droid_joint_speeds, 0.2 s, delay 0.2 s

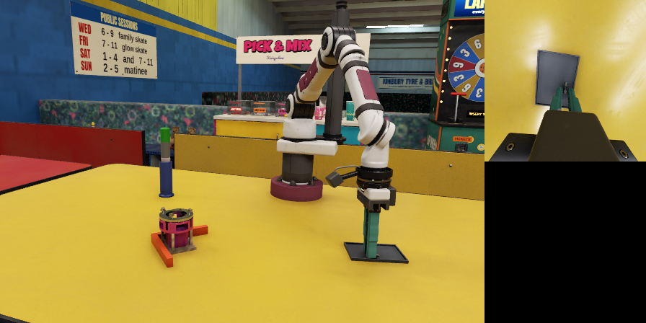R joints -28 51 88 -9 47 -94, 403 228 19, 0 4 -100, 95 30 1, 11. Camera 1145 196 340, -93 -31 -20, -32 95 2

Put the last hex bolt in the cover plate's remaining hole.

[0.04, -0.24, 0.10, -0.34, 0.31, 0.07, 0.91]
